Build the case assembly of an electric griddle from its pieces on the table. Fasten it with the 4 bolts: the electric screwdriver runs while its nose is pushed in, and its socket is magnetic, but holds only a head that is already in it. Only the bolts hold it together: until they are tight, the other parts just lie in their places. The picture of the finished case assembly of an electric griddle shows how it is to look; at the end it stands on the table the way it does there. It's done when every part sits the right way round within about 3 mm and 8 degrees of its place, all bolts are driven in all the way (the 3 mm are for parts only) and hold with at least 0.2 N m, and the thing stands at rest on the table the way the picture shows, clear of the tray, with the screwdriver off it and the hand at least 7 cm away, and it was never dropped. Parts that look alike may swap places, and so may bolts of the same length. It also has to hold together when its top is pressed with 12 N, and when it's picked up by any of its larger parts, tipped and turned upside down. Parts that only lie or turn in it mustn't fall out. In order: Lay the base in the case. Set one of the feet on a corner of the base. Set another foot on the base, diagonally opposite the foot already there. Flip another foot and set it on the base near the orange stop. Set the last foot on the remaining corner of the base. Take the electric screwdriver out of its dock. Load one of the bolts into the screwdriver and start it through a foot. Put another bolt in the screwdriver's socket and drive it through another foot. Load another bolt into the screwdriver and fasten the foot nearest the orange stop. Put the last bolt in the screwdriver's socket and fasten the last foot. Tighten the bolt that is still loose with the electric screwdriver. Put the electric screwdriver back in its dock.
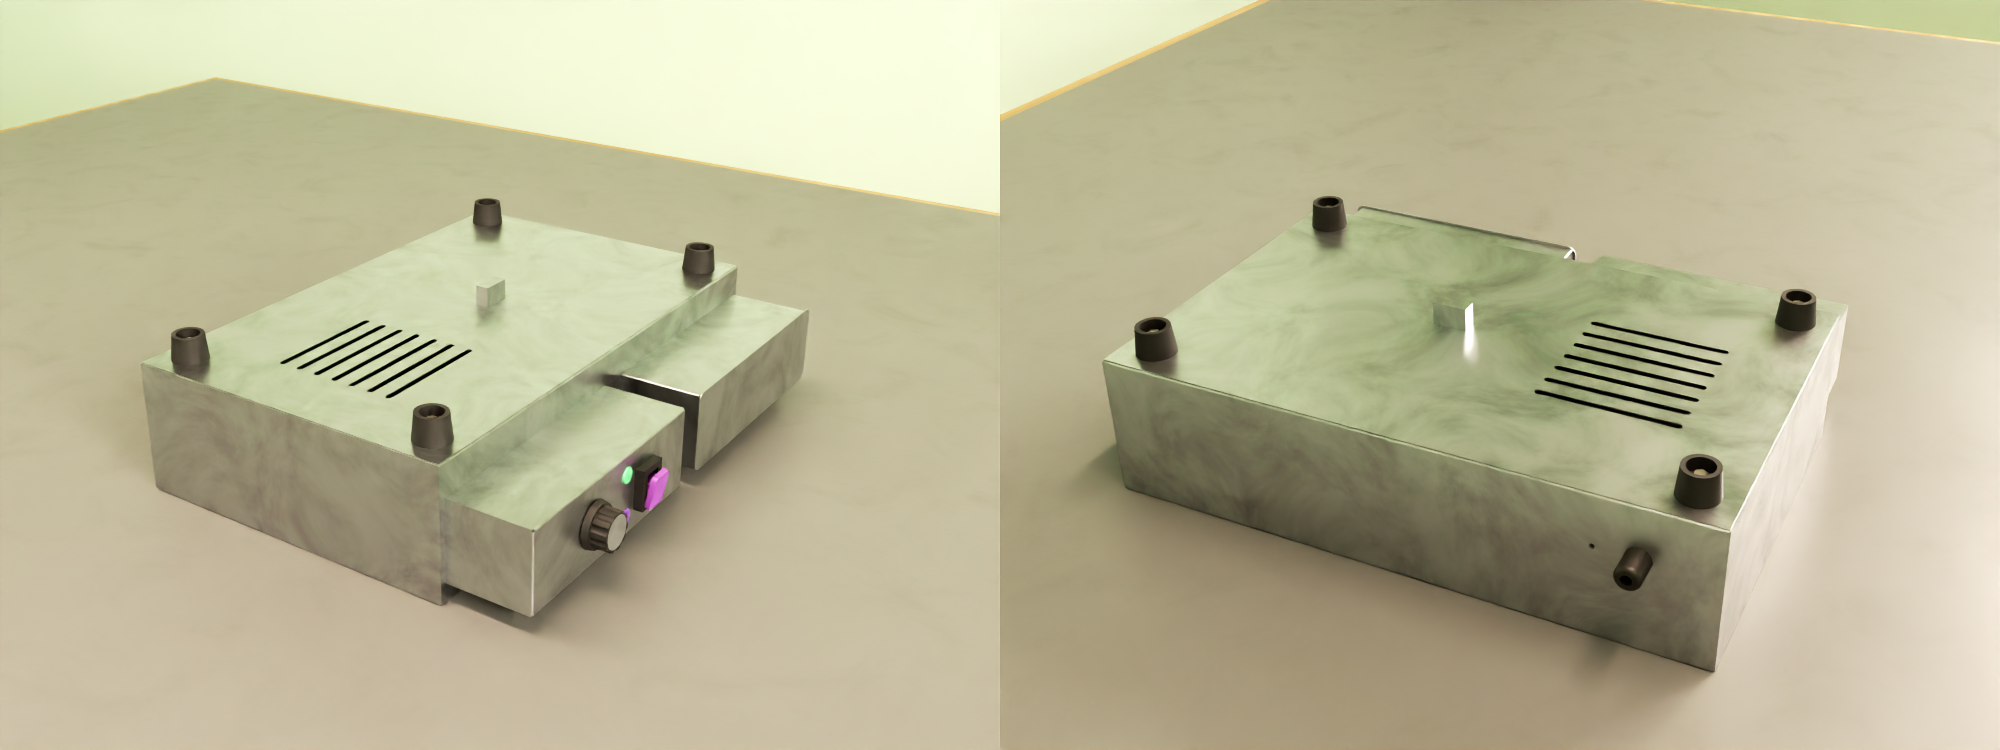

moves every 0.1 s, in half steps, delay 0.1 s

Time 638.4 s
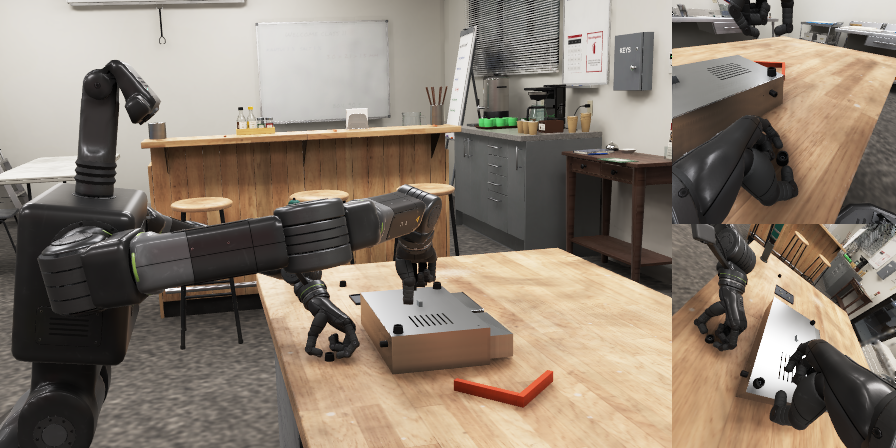C510 R533596583499600500509500600017t517524606i517569607m506543574r490540566l479539559e492545494 L492631600479579442406499533017t517475606i517431607m506456573r490459564l478460558e417585681

L497492497505500497500l501500502
L499484496513500495500r500500501
L500472498521502491500r500501501l500501501
L500464500527502490500
L500464502530500489500
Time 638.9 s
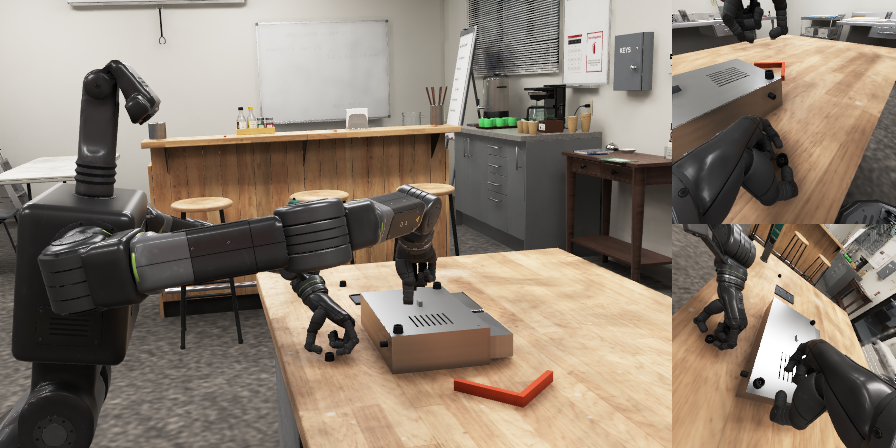C510 R533596583499600500509500600017t517524606i517569607m506543574r490540566l479539559e492545494 L492627600482586453406499534017t517475606i517431607m506456574r490460566l478461560e418581682

L501464504534500489500
L502464508534500487500
L502464510534500487500
L504464509534500487500
L504466507534500489500
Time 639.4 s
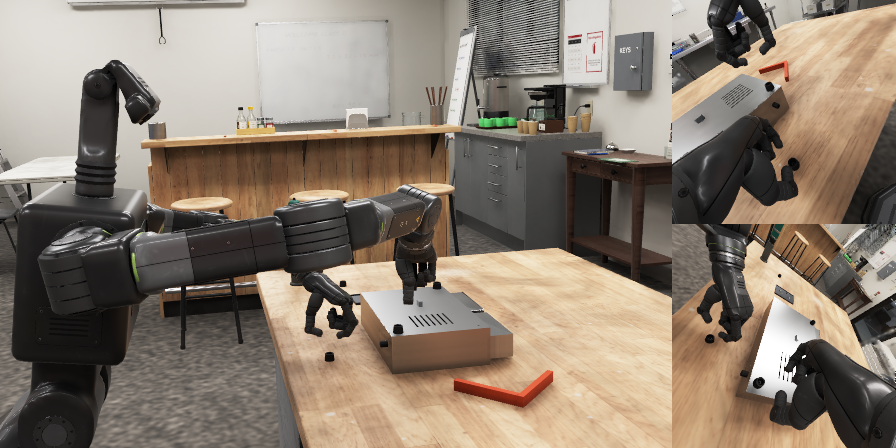C510 R533596583499600500509500600017t517524606i517569607m506543574r490540566l479539559e492545494 L494619604492598480406499533017t517475606i517431607m506456574r490460566l478461560e423576682

L504468507532500489500
L501474506525500491500
L502480502517500492500
L500488500509500496500
hold
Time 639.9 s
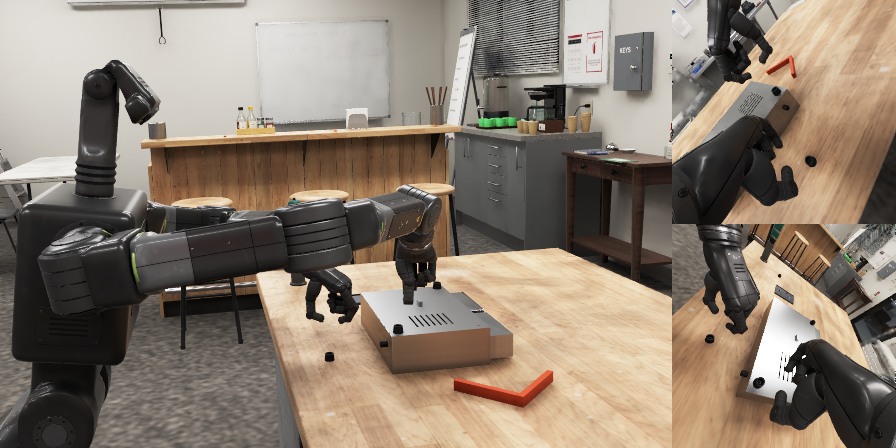C510 R533596583499600500509500600017t517524606i517569607m506543574r490540566l479539559e492545494 L495615606499600499406500533017t517475606i517431607m506456574r490460566l478461560e428574680

hold
hold
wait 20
L497508497
L496520493
L495538485
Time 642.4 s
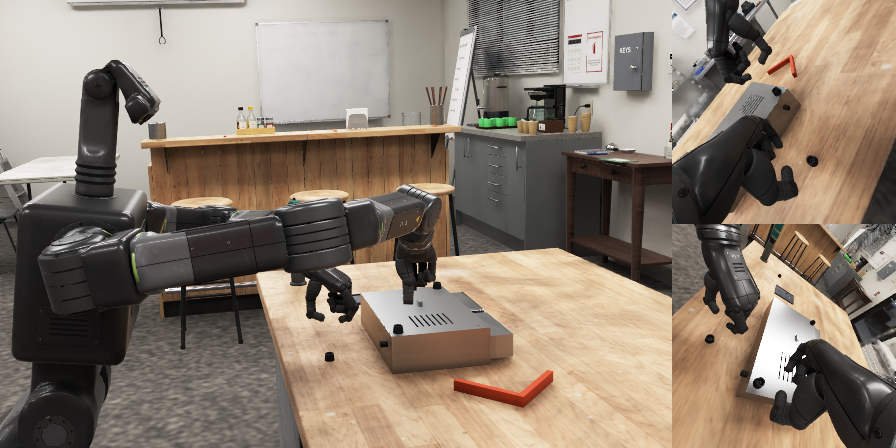C510 R533596583499600500509500600017t517524606i517569607m506543574r490540566l479539559e492545494 L495616606499600499406500533017t517475606i517431607m506456574r490460566l478461560e428575680

L494550481e508520490
L491558479502500502500
L492552483
L494542489
L496530493
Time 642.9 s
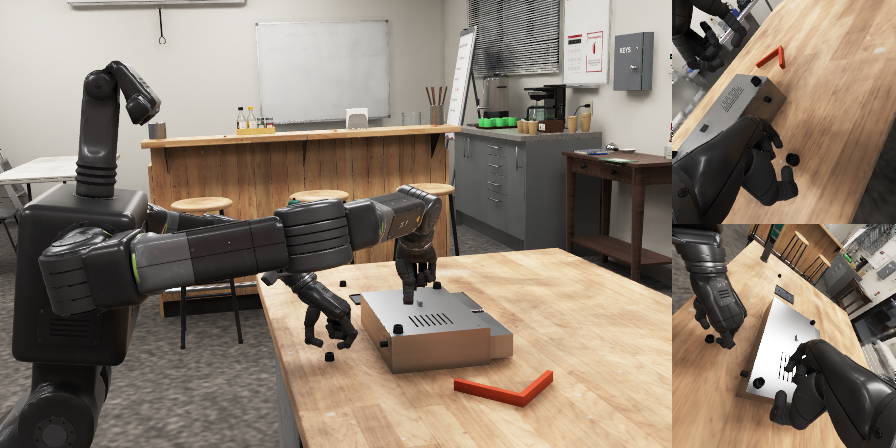C510 R533596583499600500509500600017t517524606i517569607m506543574r490540566l479539559e492545494 L493629602499600500406499533017t517475606i517431607m506456574r490460566l478461560e429580678

L497518497
L498510498
hold
L500500498
hold
